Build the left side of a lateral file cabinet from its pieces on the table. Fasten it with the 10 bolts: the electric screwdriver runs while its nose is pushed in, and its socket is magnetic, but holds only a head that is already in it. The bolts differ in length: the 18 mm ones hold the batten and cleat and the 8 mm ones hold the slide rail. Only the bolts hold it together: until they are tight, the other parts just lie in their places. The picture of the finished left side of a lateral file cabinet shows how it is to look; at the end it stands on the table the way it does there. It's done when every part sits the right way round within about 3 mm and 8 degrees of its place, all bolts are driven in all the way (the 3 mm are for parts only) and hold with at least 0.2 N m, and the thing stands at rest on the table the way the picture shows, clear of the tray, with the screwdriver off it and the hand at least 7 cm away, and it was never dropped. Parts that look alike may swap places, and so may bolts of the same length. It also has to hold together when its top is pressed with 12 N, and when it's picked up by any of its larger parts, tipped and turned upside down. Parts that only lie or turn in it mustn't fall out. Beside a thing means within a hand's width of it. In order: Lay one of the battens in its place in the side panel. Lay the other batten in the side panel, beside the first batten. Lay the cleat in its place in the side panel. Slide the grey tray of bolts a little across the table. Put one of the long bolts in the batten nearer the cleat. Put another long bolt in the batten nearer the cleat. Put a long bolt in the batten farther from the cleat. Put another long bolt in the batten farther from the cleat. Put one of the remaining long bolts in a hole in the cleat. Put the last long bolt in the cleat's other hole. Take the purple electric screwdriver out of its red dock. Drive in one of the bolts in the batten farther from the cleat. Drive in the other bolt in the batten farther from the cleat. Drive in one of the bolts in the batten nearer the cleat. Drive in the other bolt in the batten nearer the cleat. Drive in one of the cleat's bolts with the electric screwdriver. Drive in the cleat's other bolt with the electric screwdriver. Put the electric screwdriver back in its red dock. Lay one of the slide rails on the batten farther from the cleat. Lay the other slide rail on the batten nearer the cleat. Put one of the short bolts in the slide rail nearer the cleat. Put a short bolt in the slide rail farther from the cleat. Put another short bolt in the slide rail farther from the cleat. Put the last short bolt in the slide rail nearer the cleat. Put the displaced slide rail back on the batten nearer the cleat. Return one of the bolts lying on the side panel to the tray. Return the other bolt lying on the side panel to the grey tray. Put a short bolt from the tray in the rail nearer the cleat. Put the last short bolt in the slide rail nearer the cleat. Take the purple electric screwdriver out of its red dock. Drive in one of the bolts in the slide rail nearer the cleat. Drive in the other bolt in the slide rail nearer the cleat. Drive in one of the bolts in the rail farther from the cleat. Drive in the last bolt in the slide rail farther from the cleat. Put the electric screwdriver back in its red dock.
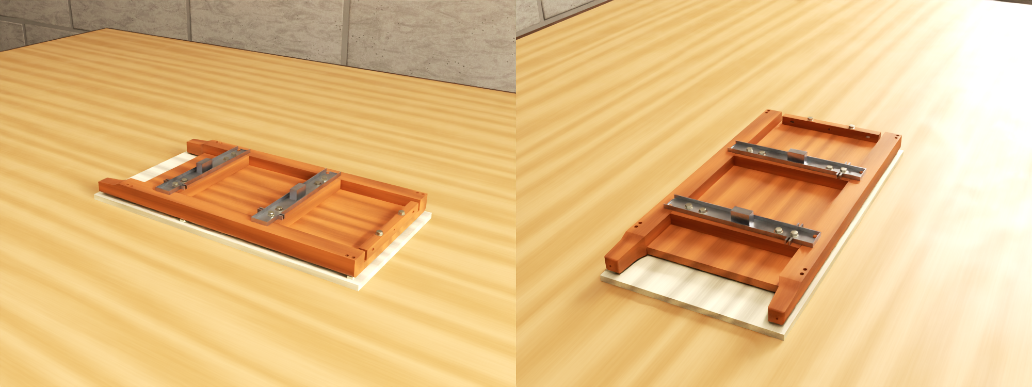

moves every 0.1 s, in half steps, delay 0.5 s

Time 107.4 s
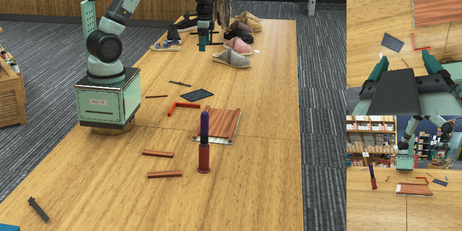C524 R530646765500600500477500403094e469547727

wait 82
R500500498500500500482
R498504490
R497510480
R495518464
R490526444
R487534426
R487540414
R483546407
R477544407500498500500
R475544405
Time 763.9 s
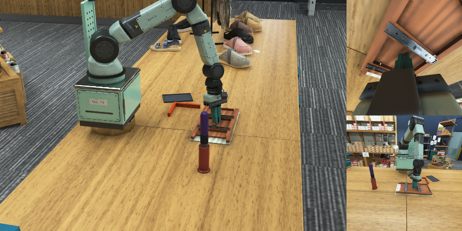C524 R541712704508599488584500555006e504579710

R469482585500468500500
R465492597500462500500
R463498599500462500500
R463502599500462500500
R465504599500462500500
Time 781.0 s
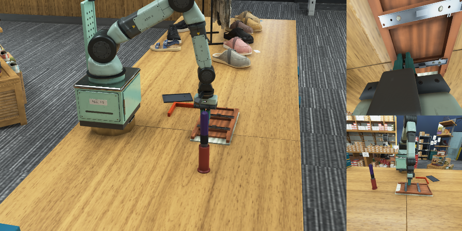C524 R527711696500600500597500474010e503575696

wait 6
R500500500500500500497
R500500500500500500507
hold
R500500500500500500497
R500500500500500500497
hold
hold
hold
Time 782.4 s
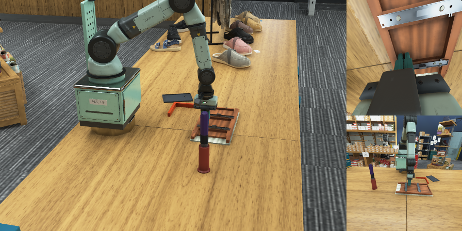C524 R527712696500600500597500474007e503575696

hold
hold
hold
hold
hold
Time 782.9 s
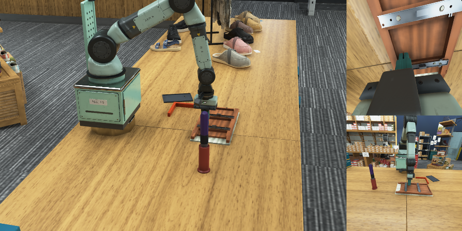C524 R527712696500600500597500474002e503575696

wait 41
R500492500
R500482500
R500466502
R496450506502504500500
R487454532510514496500
R476470567518528493500
R471490587522538491500
R467502595524542487500
R465510599526544485500
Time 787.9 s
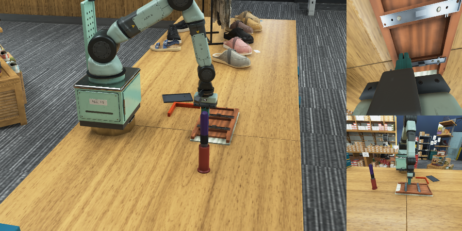C524 R527706696500600500597500474002e499569696

R467510597523542483500
R469510597521542481500e527540479
R467510597521544479500
R467508595519544477500
R467506595517542477500
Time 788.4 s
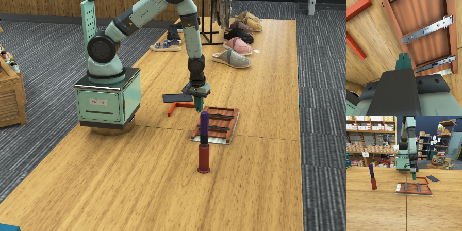C524 R520701717511598516584499446002e496566693

R467506593515542475500
R471506589513544474500
R471506587511544472500
R469506587507542472500
R467506587505542472500e479588645
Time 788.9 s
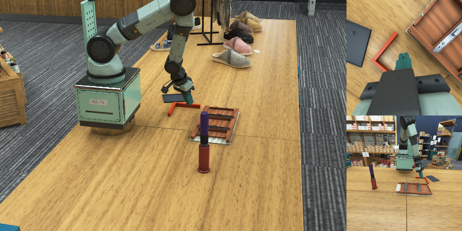C524 R511704743538589525555499417002e506581697

R469506583503540472500
R474514569501534476500
R482522549499524482500
R491522528500514490500
R496520512
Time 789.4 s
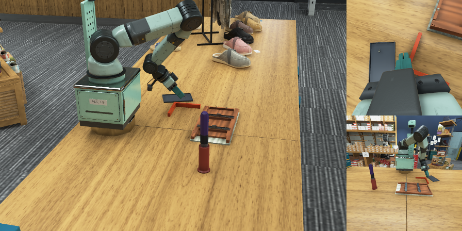C524 R502706767566574512518500402002e508604732

R500514502
R502506500
hold
hold
hold
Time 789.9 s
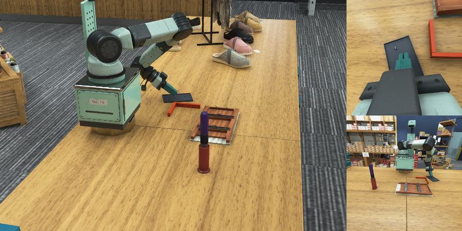C524 R496710781578563495493500400002e500618750

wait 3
R500502500
hold
R500504500
R500504500
R500504500e504508496
R500504500
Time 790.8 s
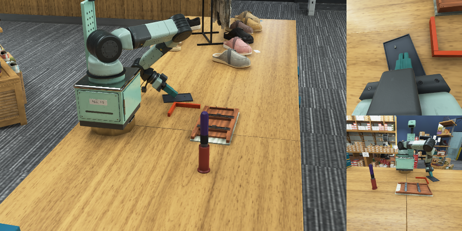C524 R497712781578563495494500400002e500618750

R500504500
R500500500
hold
hold
hold
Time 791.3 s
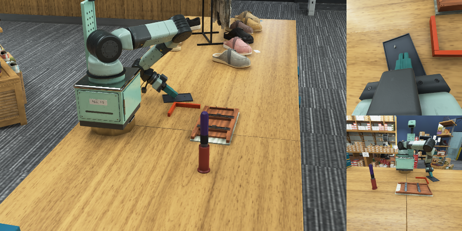C524 R497713781578563495494500400002e500620750

hold
hold
R500500500500500500510
hold
hold
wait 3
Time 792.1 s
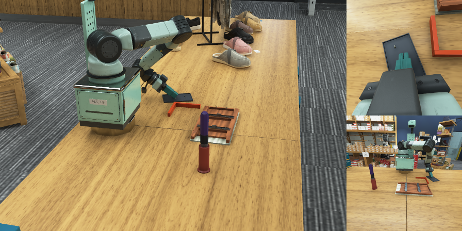C524 R497713781578563495494500400002e500620750

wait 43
R500498500
R500492500
R500484500500500502500
R506476504500496510500
R514470508501494522500
R524472509501492538500
R532476513502488550503e540438395
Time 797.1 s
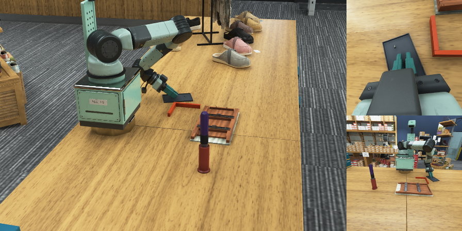C524 R497712781578563495494500400012e500619750

R534480513500486554500
R533482515498486554495
R526484513500488546500e518484427
R522484511499490538500
R514490506499494524500
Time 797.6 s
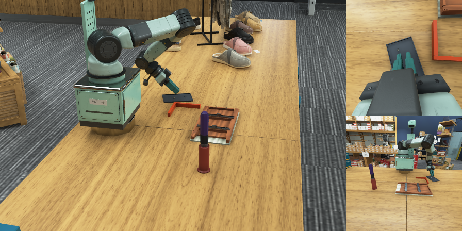C524 R500706782563578499499500400012e507606734

R508494504500496514500
hold
R502500500500500502500
hold
hold
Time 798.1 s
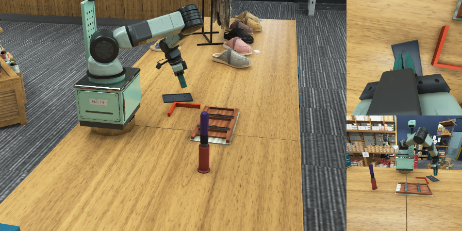C524 R508701786526597502510500401010e511601717

hold
hold
hold
hold
hold
